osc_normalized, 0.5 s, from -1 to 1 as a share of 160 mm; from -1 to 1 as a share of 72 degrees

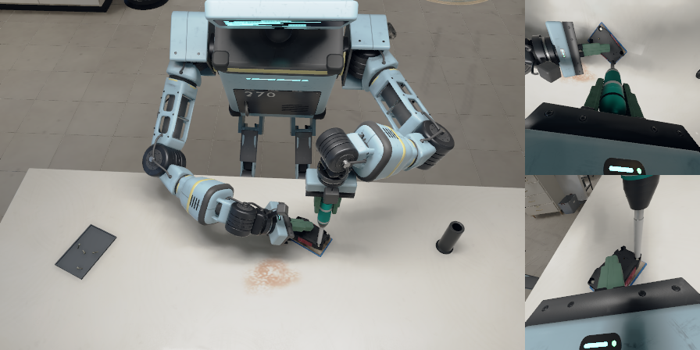R 481 102 61, -23 86 -45, 97 26 0, 0. L 520 134 208, 1 0 -100, 0 100 0, 32. Base. Camera 1127 16 1073, -63 -4 -78, -6 100 0

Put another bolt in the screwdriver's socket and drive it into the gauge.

[0.011, -0.049, 0.062, 0.000, 0.000, 0.000, 0.99, 0.005, -0.015, 0.101, 0.000, 0.000, 0.000, 1.00, 0.000, 0.000, 0.000]
